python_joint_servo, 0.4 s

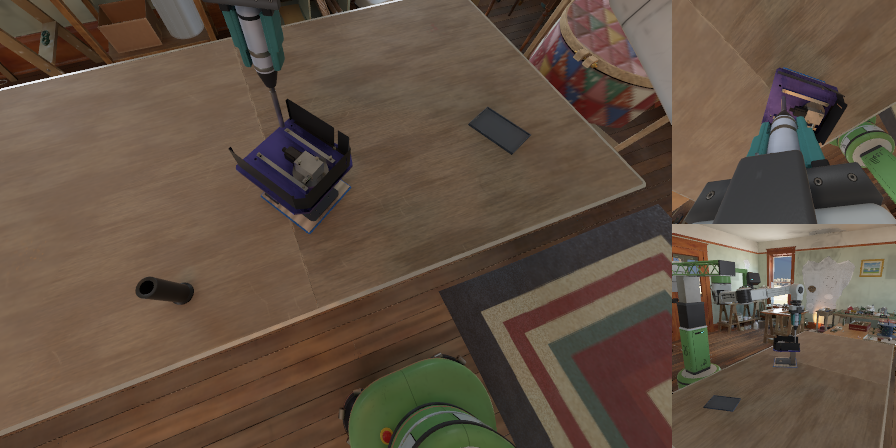R joints 25 94 -83 96 95 -96 101, 883 152 310, 0 1 -100, -50 -87 0, 36. Torso joints 423. Base. Head -20 68. Camera 495 176 558, 34 -13 -93, -34 -94 0
arm.servo_j([0.443, 1.643, -1.452, 1.672, 1.659, -1.680, 1.762])
arm.gripper.move(0.036)
torso.move(0.423)
base.move(0.000, 0.000, 0.000)
head.move(-0.350, 1.195)

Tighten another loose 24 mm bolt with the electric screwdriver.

arm.servo_j([0.362, 1.650, -1.445, 1.740, 1.675, -1.679, 1.911])
arm.gripper.move(0.000)
torso.move(0.426)
head.move(-0.352, 1.194)
